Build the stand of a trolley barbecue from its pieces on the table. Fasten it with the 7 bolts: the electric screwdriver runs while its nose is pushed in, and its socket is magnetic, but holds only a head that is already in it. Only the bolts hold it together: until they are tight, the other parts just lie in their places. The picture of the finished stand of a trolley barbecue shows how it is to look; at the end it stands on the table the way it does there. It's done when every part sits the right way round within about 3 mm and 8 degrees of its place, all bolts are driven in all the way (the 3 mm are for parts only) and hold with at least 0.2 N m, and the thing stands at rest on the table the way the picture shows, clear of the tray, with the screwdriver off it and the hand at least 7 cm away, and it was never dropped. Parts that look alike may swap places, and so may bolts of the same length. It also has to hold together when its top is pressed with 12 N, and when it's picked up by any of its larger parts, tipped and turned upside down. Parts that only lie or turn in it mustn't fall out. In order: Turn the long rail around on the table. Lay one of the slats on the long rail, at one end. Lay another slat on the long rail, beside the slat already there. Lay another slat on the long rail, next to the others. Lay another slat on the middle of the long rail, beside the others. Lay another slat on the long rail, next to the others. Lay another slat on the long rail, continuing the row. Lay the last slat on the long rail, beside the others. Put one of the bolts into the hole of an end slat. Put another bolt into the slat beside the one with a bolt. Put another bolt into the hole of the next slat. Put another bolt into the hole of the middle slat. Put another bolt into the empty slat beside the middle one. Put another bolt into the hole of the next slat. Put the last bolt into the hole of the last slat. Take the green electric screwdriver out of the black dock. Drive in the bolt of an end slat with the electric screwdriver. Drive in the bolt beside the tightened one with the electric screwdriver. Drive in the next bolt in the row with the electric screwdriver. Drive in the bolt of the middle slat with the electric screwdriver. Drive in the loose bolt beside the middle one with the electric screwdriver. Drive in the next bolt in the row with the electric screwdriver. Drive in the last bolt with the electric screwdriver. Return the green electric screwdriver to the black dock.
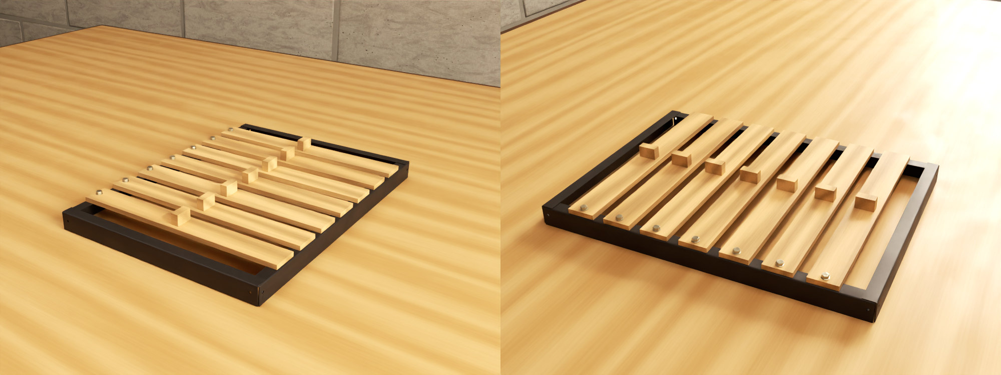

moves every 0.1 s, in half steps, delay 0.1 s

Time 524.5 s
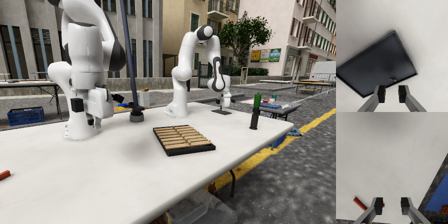C514 R443543373500600500574500433030e397423457 L619580591500600500505500400022e565432583

L500522497
L500524497500502500500
L500520497
L501514498
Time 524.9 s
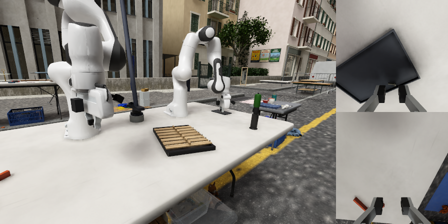C514 R443543373500600500574500433030e397423457 L619584590500600500504500400022e570435584

L503510500
L502506501
L500506500
L500504500
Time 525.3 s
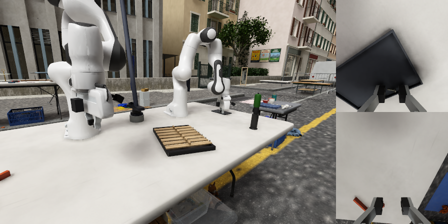C514 R443543373500600500574500433030e397423457 L619585590500600500504500400022e572436584

L500506500
hold
hold
hold
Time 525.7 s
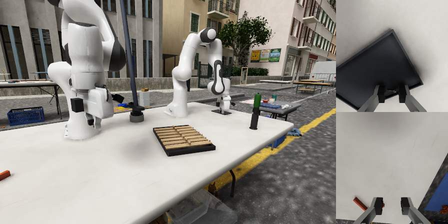C514 R443543373500600500574500433030e397423457 L619586590500600500504500400021e572436584

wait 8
L500500500
L500488500
L500476500
L502468501
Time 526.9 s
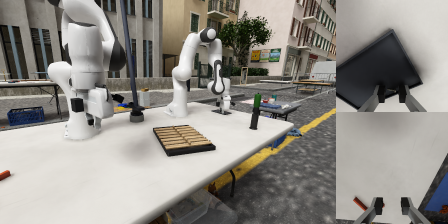C514 R443543373500600500574500433030e397423457 L619584590500600500504500400022e569434584

L500474503
L499486502
hold
hold
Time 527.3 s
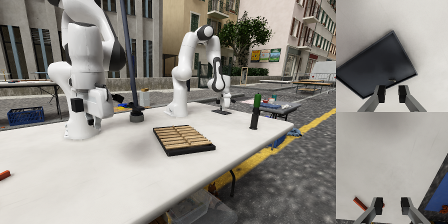C514 R443543373500600500574500433030e397423457 L619580590500600500504500400022e565432583

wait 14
L500500500500500500495
L501500498500496500500
L501498498500490500500
L500498500500482500496e496500505
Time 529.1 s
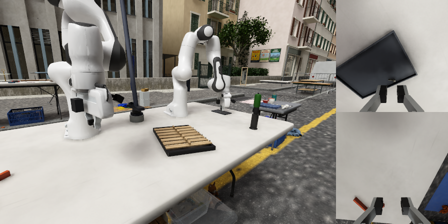C514 R443543373500600500574500433030e397423457 L619580590500600500507500400017e565432583

L500500500500474500500
L500504500500468500500
L498504499500466500500
L497502500500464500500
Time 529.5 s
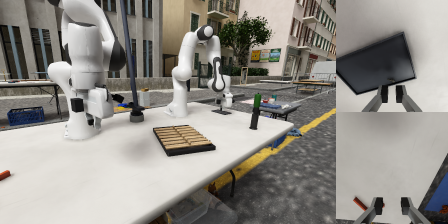C514 R443543373500600500574500433030e397423457 L619580590500600500529500404013e566432583

L498502499500464500500
L498504499500464500500
L497506500500464500500
L497506500500464500500
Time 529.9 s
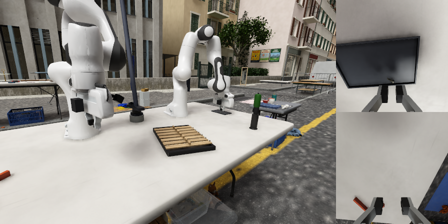C514 R443542373500600499574500433030e397423457 L618581590500600500554500416013e567433581

L497506500500464500500
L499506502500464500500
L499506502500464500500
L500504500500464500500
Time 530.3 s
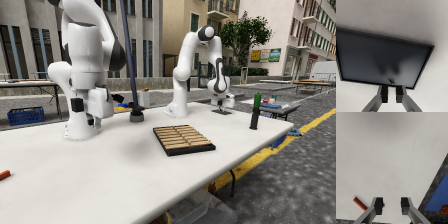C514 R443542373500600499574500433030e397423457 L618582590500600500574500433013e568433580

L498504499500464500500
L499502502500466500500
L497502500500470500500
L500506500500476500500
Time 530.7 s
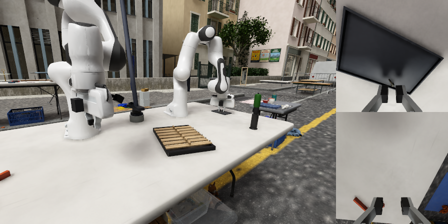C514 R443542373500600499574500433030e397423457 L618583590500600500589500454013e569434579

L500512500500486500500
L500514500500494500500
L500512500500498500500
hold
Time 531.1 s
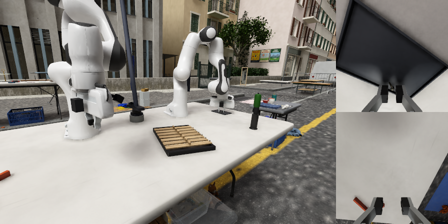C514 R443543373500600500574500433030e397423457 L618585590500600500592500460013e572435579

L502504501
L500504500
hold
L500506500
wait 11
L500496500
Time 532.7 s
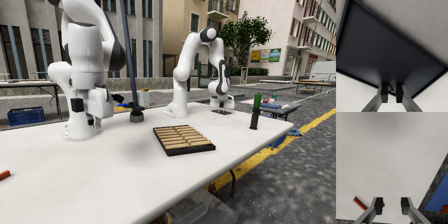C514 R443543373500600500574500433030e397423457 L618585590500600500592500460013e572436579

L500482500
L500470500
L500468500
L498478499
